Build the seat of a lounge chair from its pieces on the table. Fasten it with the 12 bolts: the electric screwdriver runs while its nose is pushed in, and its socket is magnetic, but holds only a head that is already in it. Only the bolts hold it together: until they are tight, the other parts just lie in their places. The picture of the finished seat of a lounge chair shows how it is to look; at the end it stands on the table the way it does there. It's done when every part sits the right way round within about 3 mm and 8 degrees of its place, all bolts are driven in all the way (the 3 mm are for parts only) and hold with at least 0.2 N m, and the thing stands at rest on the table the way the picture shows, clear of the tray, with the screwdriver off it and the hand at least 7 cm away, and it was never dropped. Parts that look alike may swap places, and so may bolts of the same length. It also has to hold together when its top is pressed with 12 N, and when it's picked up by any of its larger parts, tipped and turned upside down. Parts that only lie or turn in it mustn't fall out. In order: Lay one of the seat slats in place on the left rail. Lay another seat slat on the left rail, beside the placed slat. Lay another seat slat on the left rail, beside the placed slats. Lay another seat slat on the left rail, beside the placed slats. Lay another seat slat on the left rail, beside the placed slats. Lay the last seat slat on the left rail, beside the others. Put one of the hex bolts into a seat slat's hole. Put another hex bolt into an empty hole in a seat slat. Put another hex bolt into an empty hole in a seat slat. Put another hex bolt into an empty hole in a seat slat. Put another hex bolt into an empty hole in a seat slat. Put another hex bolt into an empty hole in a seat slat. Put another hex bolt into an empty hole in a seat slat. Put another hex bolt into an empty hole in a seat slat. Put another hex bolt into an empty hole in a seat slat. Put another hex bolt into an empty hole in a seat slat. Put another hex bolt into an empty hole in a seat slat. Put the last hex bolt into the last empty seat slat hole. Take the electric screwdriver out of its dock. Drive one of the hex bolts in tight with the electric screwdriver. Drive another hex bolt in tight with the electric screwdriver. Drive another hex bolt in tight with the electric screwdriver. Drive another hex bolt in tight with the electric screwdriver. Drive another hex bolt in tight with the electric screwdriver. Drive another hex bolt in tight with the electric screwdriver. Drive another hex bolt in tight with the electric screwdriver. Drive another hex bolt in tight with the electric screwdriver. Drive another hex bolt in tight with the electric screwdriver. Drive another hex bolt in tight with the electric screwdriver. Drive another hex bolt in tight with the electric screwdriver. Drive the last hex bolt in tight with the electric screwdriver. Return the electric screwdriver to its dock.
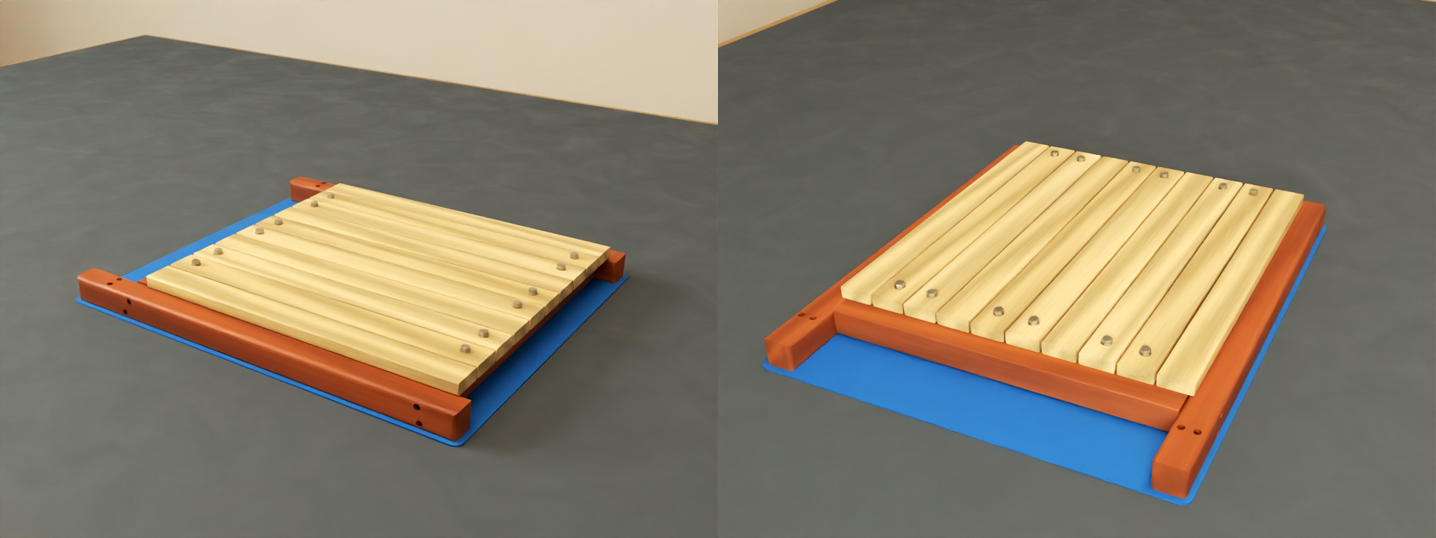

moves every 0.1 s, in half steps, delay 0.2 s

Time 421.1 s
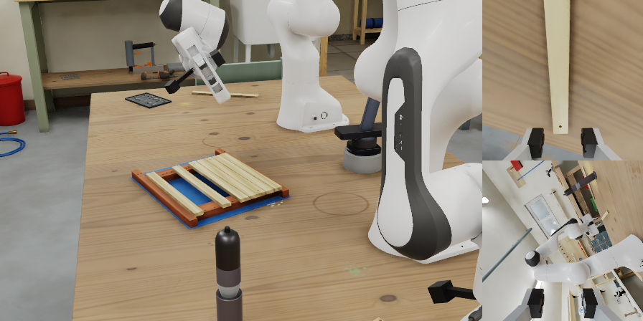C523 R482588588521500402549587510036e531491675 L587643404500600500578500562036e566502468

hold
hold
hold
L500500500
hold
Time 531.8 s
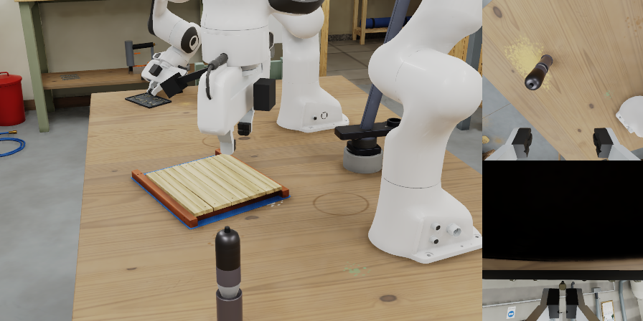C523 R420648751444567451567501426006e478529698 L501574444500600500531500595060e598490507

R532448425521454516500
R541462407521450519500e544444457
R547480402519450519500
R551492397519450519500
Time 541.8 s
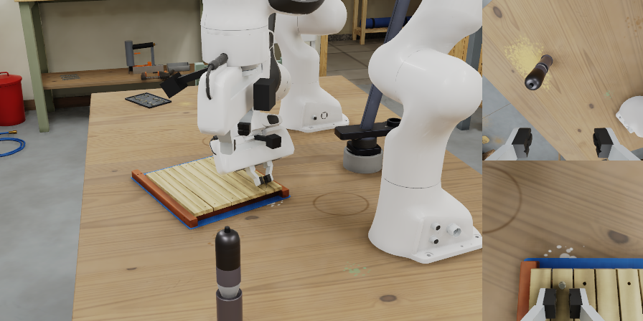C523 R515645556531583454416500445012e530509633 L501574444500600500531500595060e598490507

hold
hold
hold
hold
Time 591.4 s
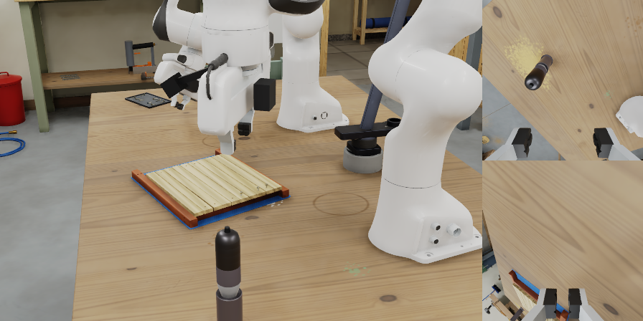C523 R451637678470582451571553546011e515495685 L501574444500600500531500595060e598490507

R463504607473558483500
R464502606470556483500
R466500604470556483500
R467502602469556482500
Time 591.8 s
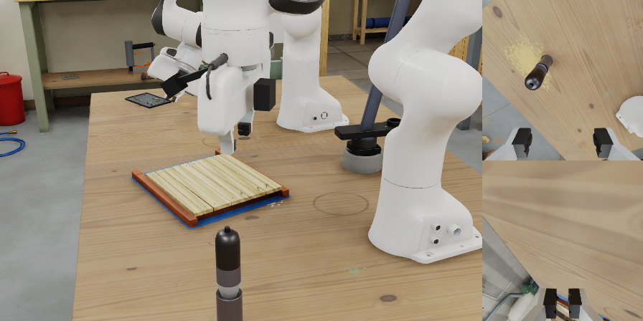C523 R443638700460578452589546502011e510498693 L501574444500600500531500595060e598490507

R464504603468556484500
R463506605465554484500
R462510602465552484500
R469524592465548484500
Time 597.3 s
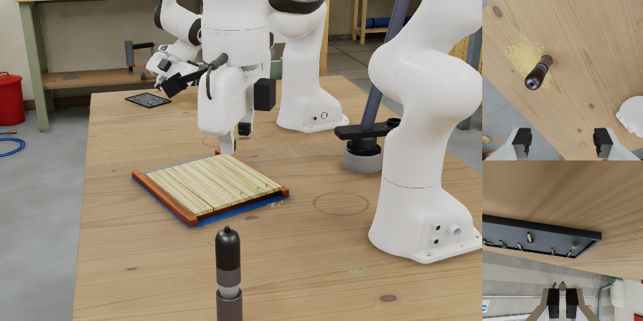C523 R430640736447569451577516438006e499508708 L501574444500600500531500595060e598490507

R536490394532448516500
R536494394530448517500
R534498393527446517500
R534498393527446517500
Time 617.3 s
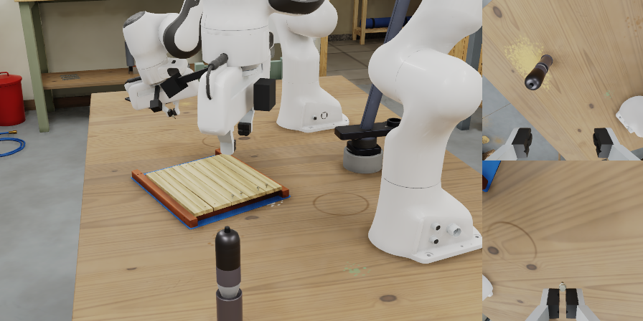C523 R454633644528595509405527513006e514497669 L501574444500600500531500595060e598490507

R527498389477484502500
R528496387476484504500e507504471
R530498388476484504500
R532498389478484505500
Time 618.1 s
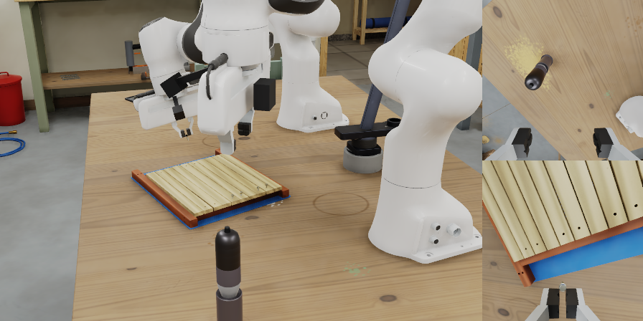C523 R467632599525596485404523482006e516499660 L501574444500600500531500595060e598490507

R532502392476484504500
R533502390477484502500
R533502390477484502500
R532502389476484504500
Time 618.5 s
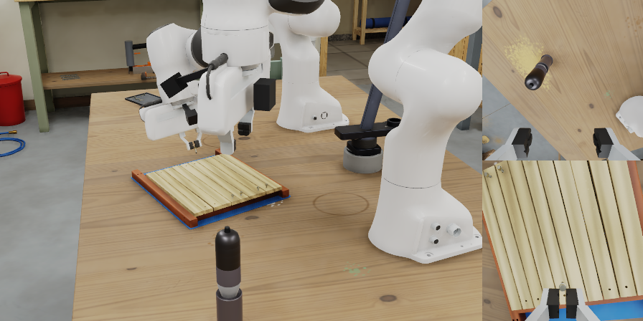C523 R474632577526593474407516467006e514502654 L501574444500600500531500595060e598490507

R532502389476484504500
R530504388477486502500e481538456
R529512393479486503500
R526524405479486503500
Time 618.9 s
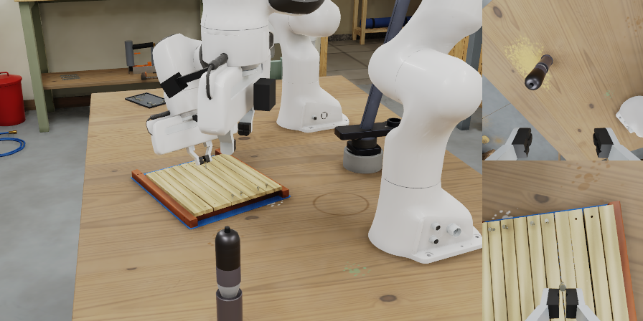C523 R481632554528589463412508454006e510508647 L501574444500600500531501595060e598490507

R518530433483490503500
R507528467490496501500
R500520488
R498512499
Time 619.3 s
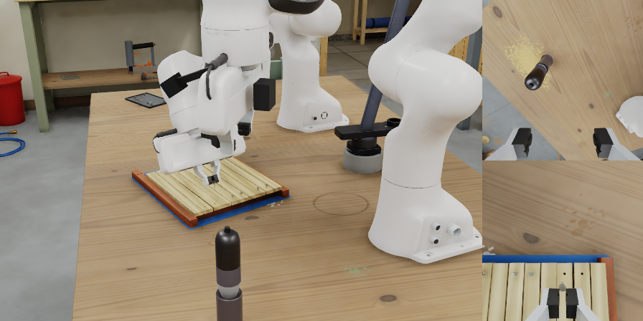C523 R486636537530584455416501445006e506517638 L501574444500600500531501595060e598490507

hold
hold
hold
hold
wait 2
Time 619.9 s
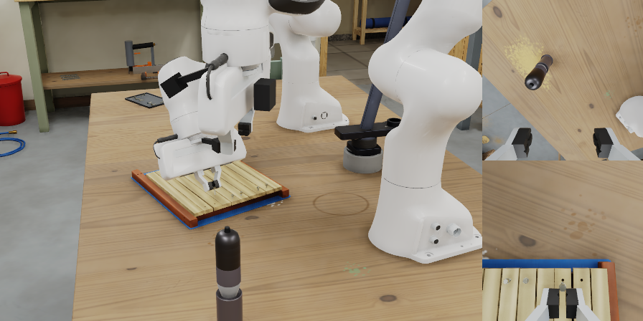C523 R486638537530584454416500446006e504520637 L501574444500600500531500595060e598490507

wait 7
R499502502
R497510501
R497520501
R499524502
R500522500
R500516500
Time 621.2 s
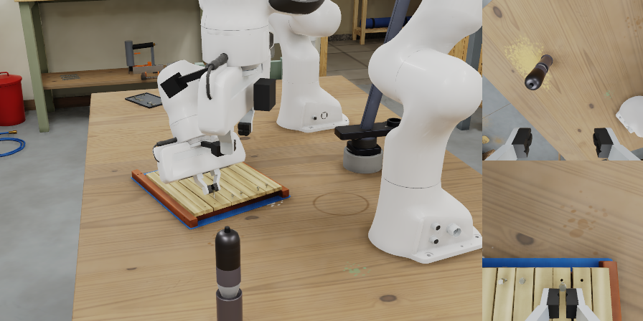C523 R485641537530584454416501446006e503521636 L501574444500600500531500595060e598490507

R500510500
R500506500
R500506500
hold
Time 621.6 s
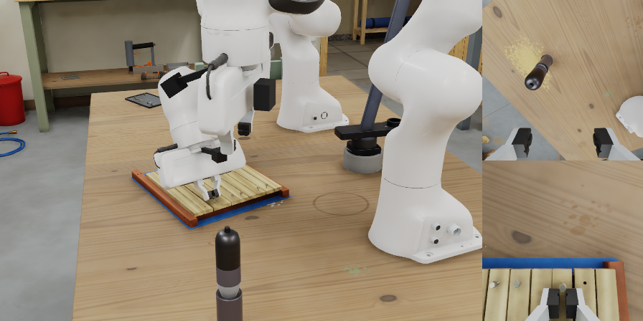C523 R485644537530584454416500446006e501523635 L501574444500600500531500595060e598490507

hold
R500506500500500500500
hold
hold
Re478510512
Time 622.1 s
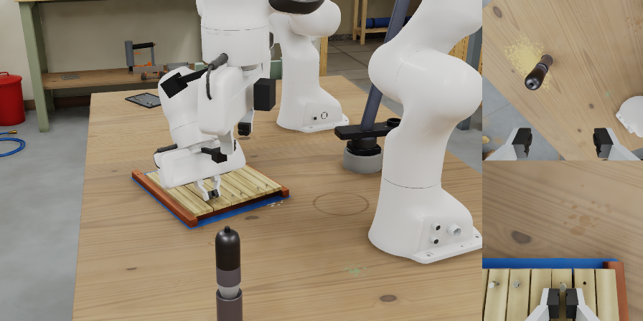C523 R485644537530583454416500445006e501524635 L501574444500600500531500595060e598490507

hold
hold
L500500500
hold
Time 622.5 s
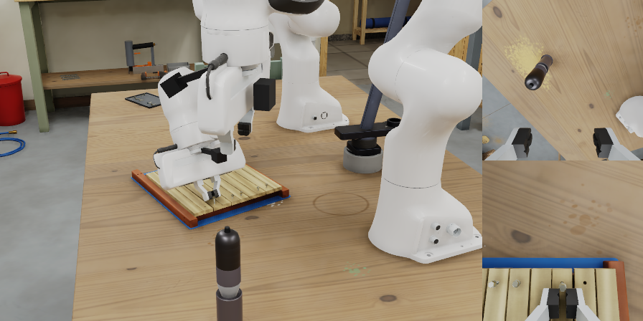C523 R485645537530584454416500446006e498525637 L501574444500600500531500595060e598490507

hold
hold
hold
hold
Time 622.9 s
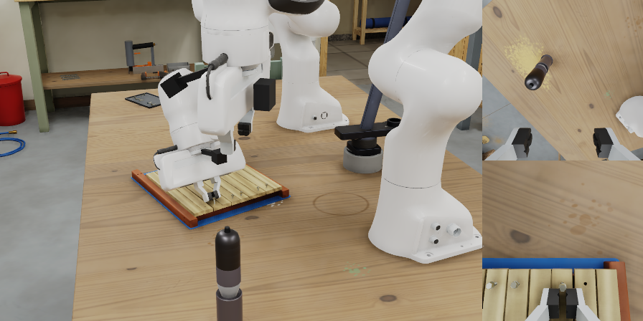C523 R485645537530584454416500446006e498525637 L501574444500600500531500595060e598490507

hold
hold
R500500500500500500514
R500500500500500500505
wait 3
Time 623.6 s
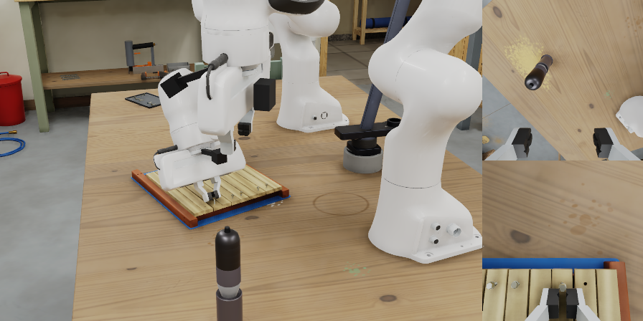C523 R485645537530584454416500446013e498525637 L501574444500600500531500595060e598490507

hold
hold
hold
hold
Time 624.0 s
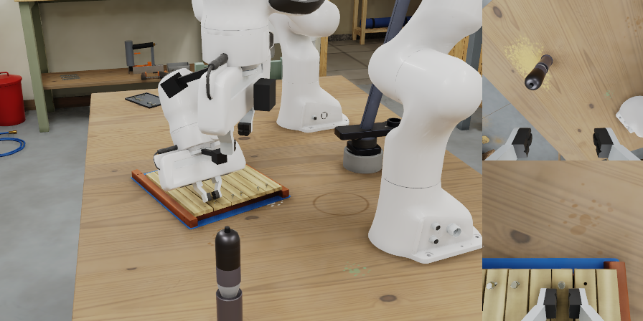C523 R485645537530584454416500446011e498525637 L501574444500600500531500595060e598490507

hold
hold
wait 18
R500494500
R500486500
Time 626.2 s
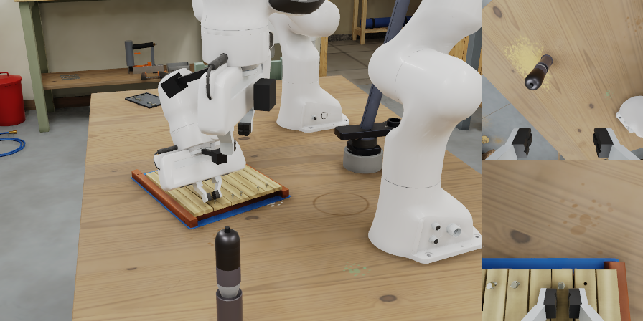C523 R485645537530584454416500446011e498525637 L501574444500600500531500595060e598490507

R497474508502502501500
R492466523507504500500
R482468550513508499500
R473476578517512497500
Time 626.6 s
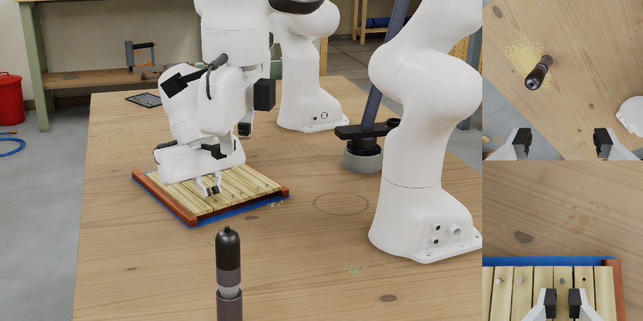C523 R485641538529584454416501446011e499523638 L501574444500600500531500595060e598490507

R467488598519516496500
R461492604521516497500
R463498605524516496500
R463500605524516496500
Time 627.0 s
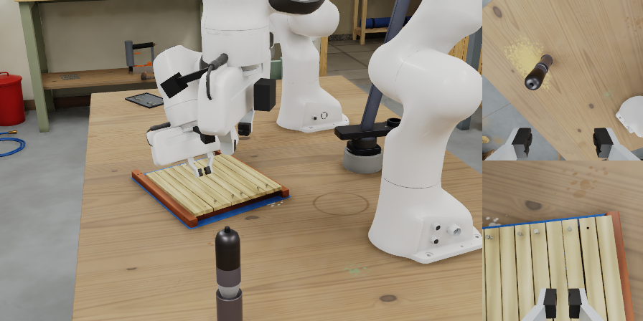C523 R479637554527588462411508455011e504513645 L501574444500600500531500595060e598490507

R467500605524516496500
R464500606524516496500
R463502607524516496500
R463504607524516496500
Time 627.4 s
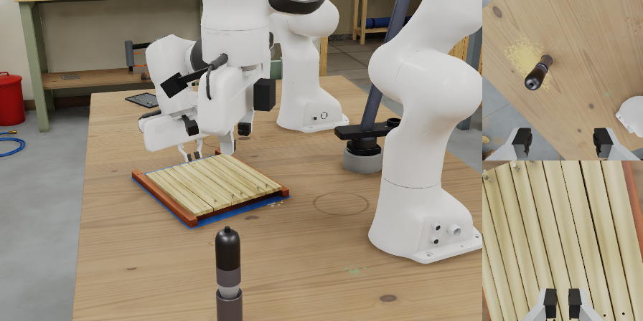C523 R472636576525593473407516468011e508506651 L501574444500600500531500595060e598490507

R462504606524516496500
R460504605524516496500
R461504608523516498500
R463502607521516497500
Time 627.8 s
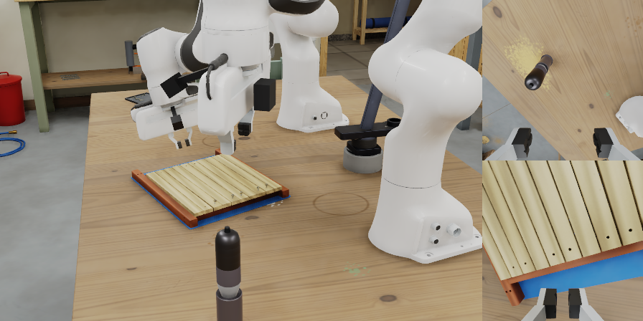C523 R464637598525596486404522483011e510503657 L501574444500600500531500595060e598490507

R464500606522516495500
R464500606524516496500
R464502606524516496500
R463502605524516496500e493500510
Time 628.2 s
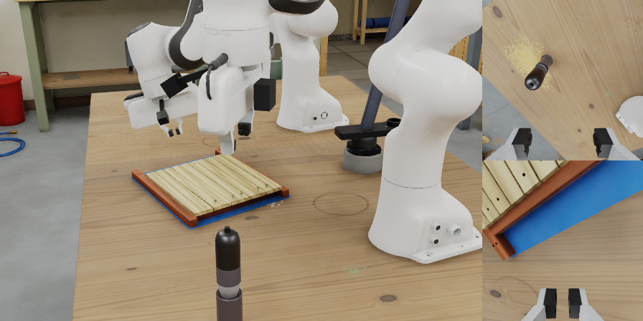C523 R456637620526596497403526498011e510501662 L501574444500600500531500595060e598490507

R463502605524516496500
R463502605523516498500
R462502606523516498500
R463502607524516496500
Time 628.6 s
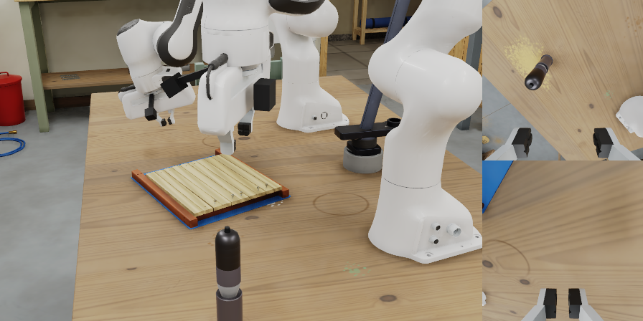C523 R448638642529595509405527514011e509501665 L501574444500600500531500595060e598490507

R464502606524516496500
R462500606523516498500
R463500607523516498500
R463502607524516496500
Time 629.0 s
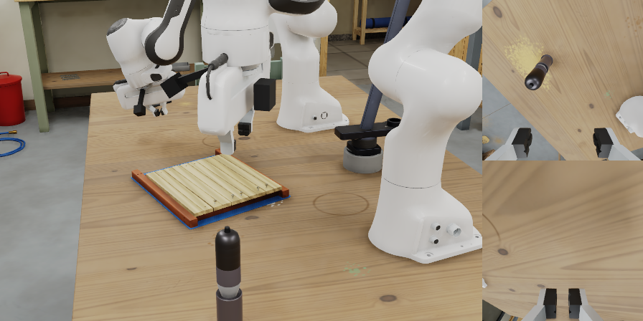C523 R441638663532592520408526529011e505502667 L501574444500600500531500595060e598490507

R464502606524516496500
R464502606524516496500e465528499
R463502607523516498500
R463504607523516498500
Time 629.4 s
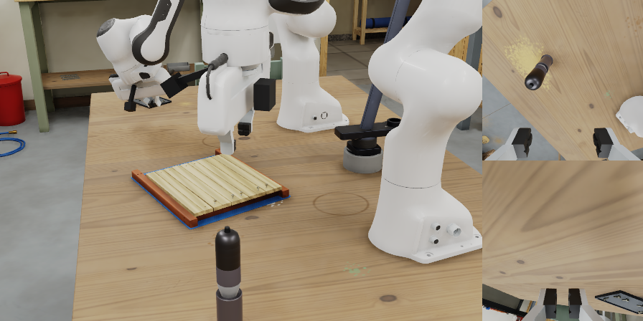C523 R433638686538588530413522544011e498506669 L501574444500600500531500595060e598490507

R463502607523516498500
R466502604524516496500
R466504604524516496500
R464506606524516496500
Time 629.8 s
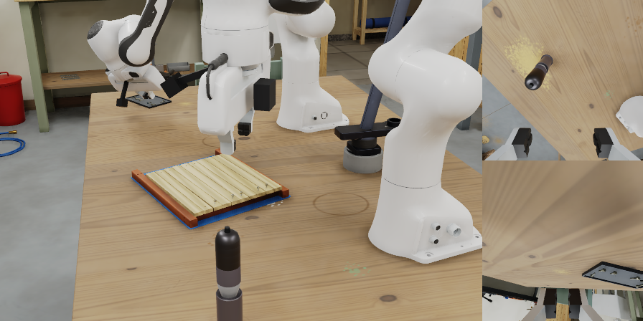C523 R426638708543581538420516557011e490513670 L501574444500600500531501595060e598490507

R463510605521514497500
R464514603521514497500e451568513
R468526594521514497500
R470538579521514497500
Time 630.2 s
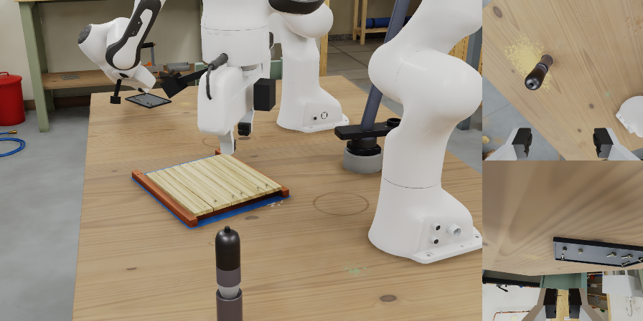C523 R418639729550574545427508568011e481523673 L501574444500600500531501595060e598490507

R479540553516510498500
R491536525
R497522505504500501500
hold
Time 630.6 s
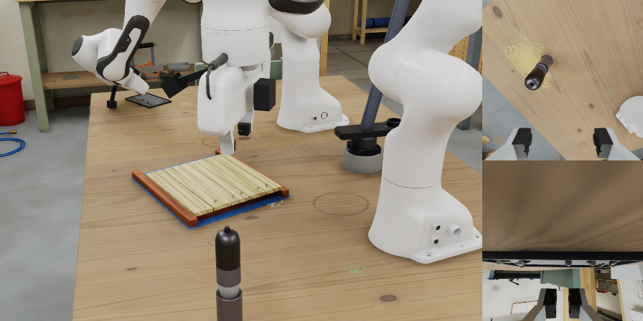C523 R413646744556567548434501575011e472539677 L501574444500600500531501595060e598490507

R498502499
hold
hold
hold
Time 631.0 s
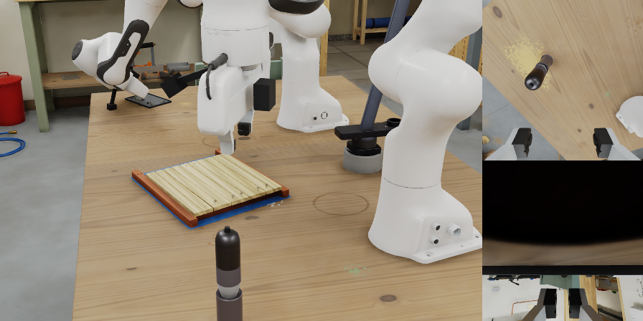C523 R413648744556566550434500575011e471541677 L501574444500600500531500595060e598490507

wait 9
R500502500499502502500
R499504502499506502500
R498508503500508500500
R499512502
R500512500
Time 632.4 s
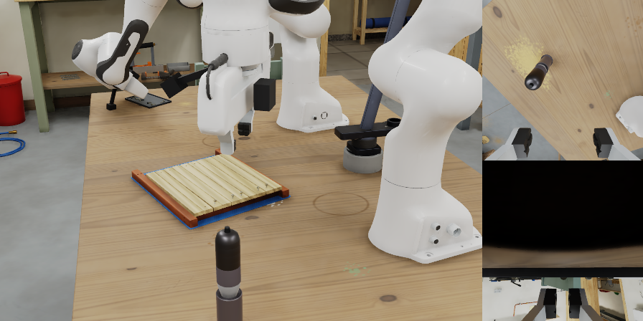C523 R413649744557567548436499577011e470541677 L501574444500600500531500595060e598490507

R500508500
hold
hold
hold
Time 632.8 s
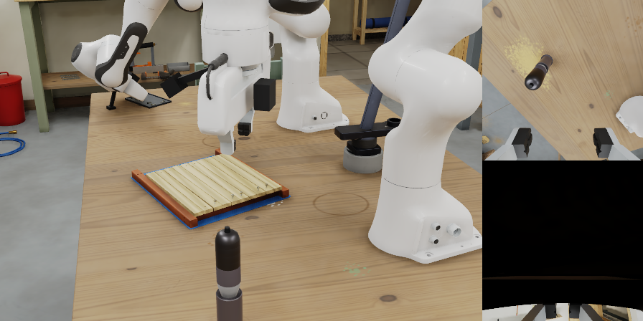C523 R413651744558567547437500578011e469544678 L501574444500600500531500595060e598490507

hold
hold
R500500500500500500489e502494511
hold
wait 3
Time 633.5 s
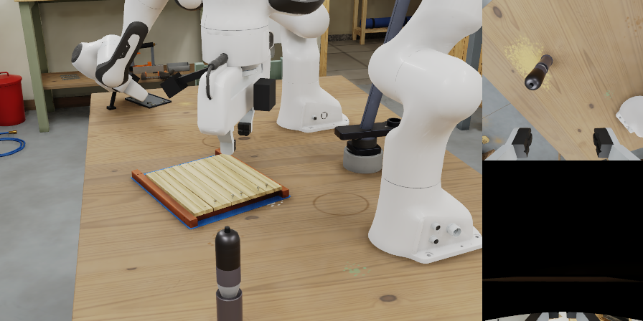C523 R413651745558567547437499578006e470543680 L501574444500600500531500595060e598490507

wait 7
R500496500
R500488500
R502474497497498501500
R505456489492494502500
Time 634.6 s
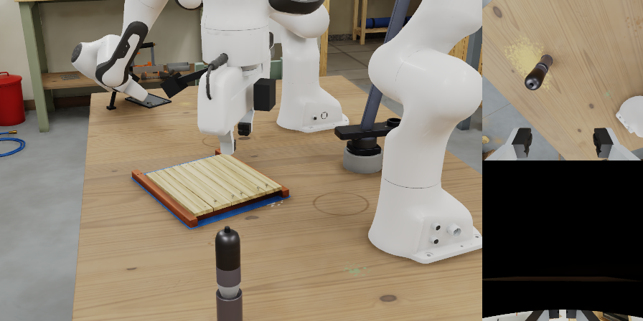C523 R413651745558567547437500578006e470543680 L501574444500600500531500595060e598490507

R509444472489490502500
R517442442483488503500
R526450417480486501500
R530462403479484503500
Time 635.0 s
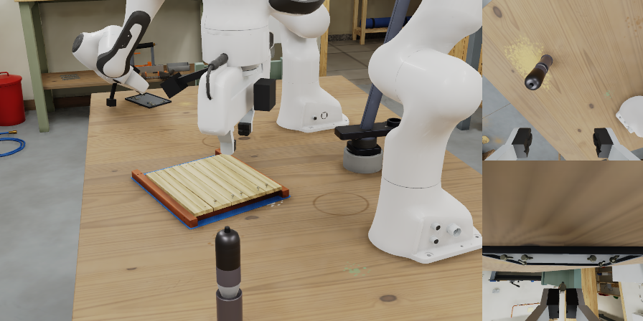C523 R414643742555570546434502575006e473534679 L501574444500600500531500595060e598490507

R533478395479484503500
R532490392479484503500
R531496391477484502500
R532500392477484502500
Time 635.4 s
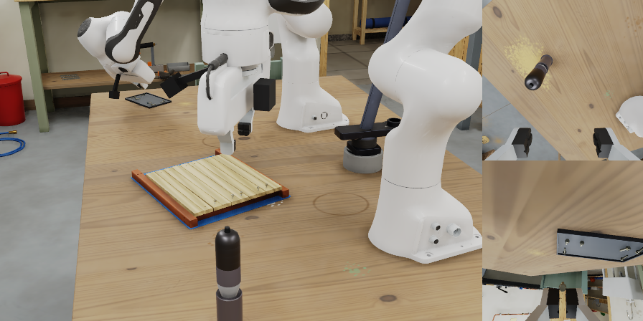C523 R420635723548577542425511566006e484518675 L501574444500600500531500595060e598490507

R535500391476484504500
R537500393476484504500
R535498391476484504500
R532500392477484502500
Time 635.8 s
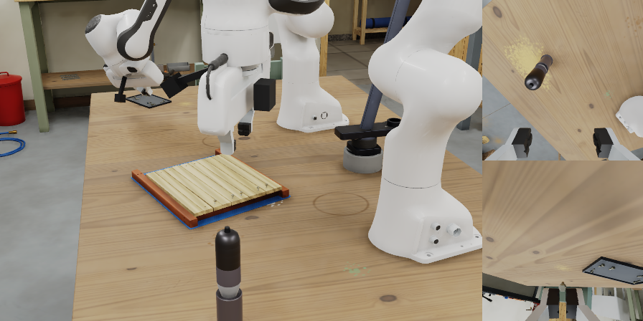C523 R427634700542584535418518554006e493510673 L501574444500600500531500595060e598490507

R530498395477486502500
R530498395477484502500
R529498393478484505500
R533500390479484503500
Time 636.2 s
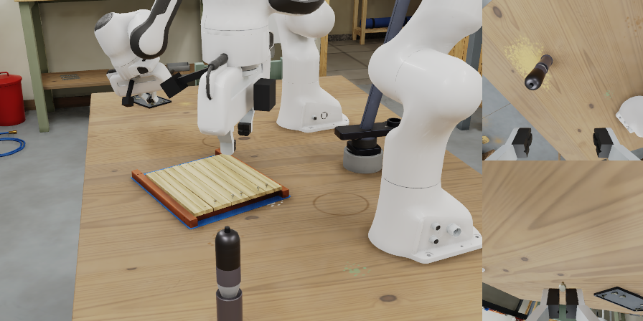C523 R434634678536590526412524540006e501504671 L501574444500600500531500595060e598490507

R533498390477484502500
R533498390476484504500
R532498392476484504500
R533500390477484502500e517496478
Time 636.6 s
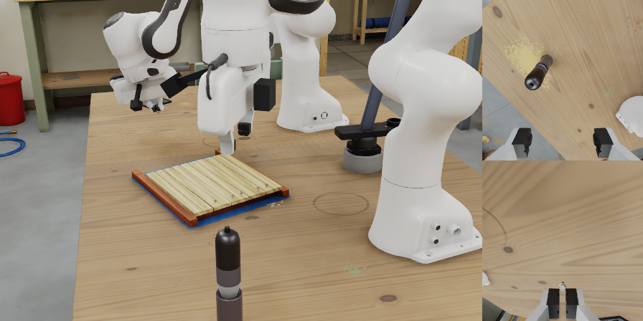C523 R441633656531594516407527525006e506501669 L501574444500600500531500595060e598490507

R533500388477484502500
R535502387478484505500
R536500390478484505500
R533500390476484504500
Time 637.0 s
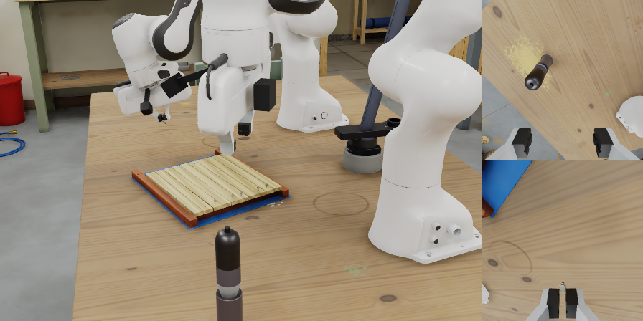C523 R448633633528596505404528509006e510500665 L501574444500600500531500595060e598490507

R532498392477484502500
R532498392477484502500
R533496390476484504500
R535496391476484504500
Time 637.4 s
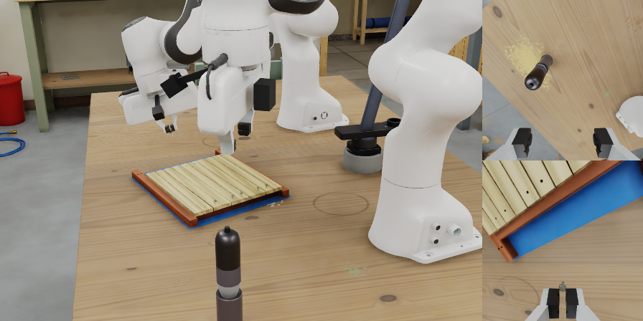C523 R456633611526596493404525493006e511500661 L501574444500600500531500595060e598490507

R535496391476484504500
R533496395479484503500
R532498396479484503500
R532496392476484504500
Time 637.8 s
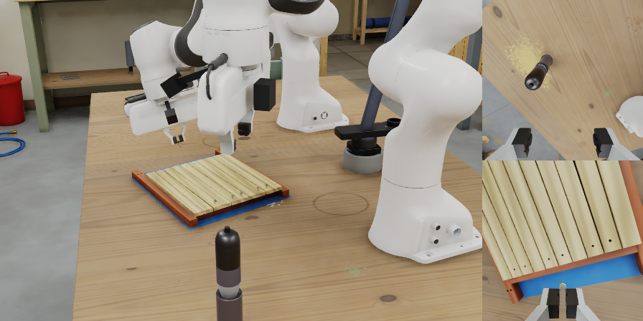C523 R463632588525595481405521478006e511502657 L501574444500600500531500595060e598490507

R533496390476484504500
R535498391476484504500
R535500391476484504500e484532463
R535504391477484502500
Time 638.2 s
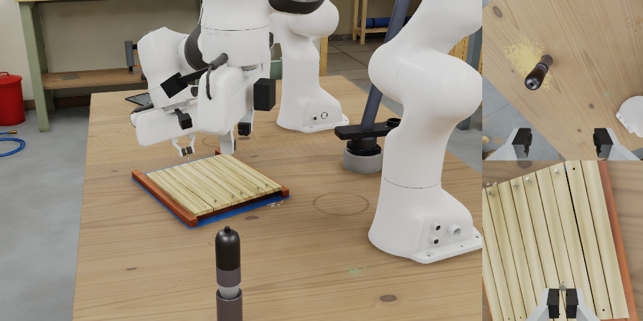C523 R470631566526592470408514463006e508507651 L501574444500600500531500595060e598490507

R531512394479484503500
R527524403479486503500
R523530422482488502500
R512530455487494501500
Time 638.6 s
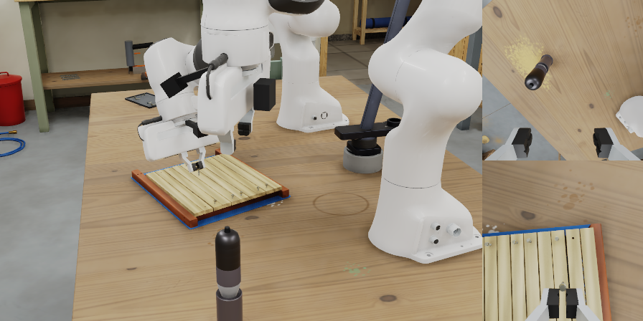C523 R478632544529587460413506451006e504514643 L501574444500600500531501595060e598490507

R503524485
R497514498
hold
R500500500
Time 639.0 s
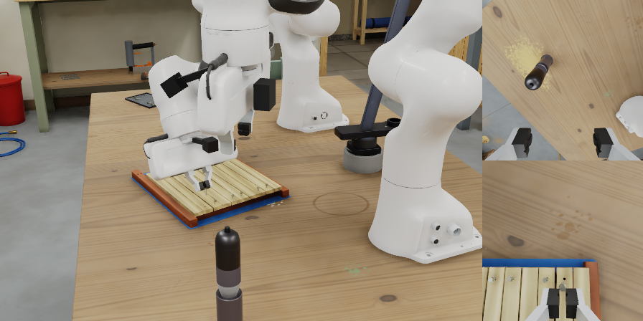C523 R481637534530584454416500445006e500522638 L501574444500600500531501595060e598490507

hold
hold
hold
hold
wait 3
